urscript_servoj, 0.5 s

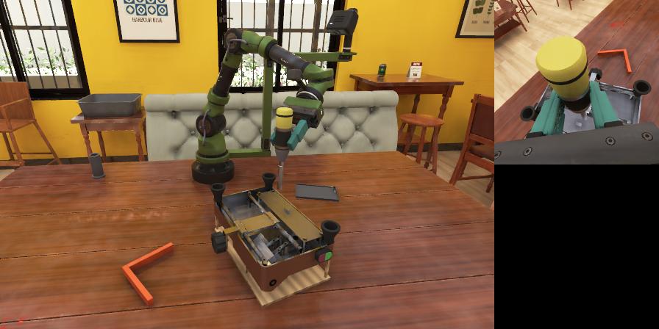R joints -55 19 -15 92 -80 88 -101, 435 165 297, 59 -58 -56, -70 -71 -1, 37. Camera 1075 -6 535, -90 12 -42, 13 99 1
servoj([-0.9673, 0.3234, -0.2570, 1.6139, -1.3899, 1.5332, -1.7652])
rq_move(155)

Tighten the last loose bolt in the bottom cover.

servoj([-0.9223, 0.0970, -0.1215, 1.9581, -1.4698, 1.5583, -1.6107])
rq_move(180)
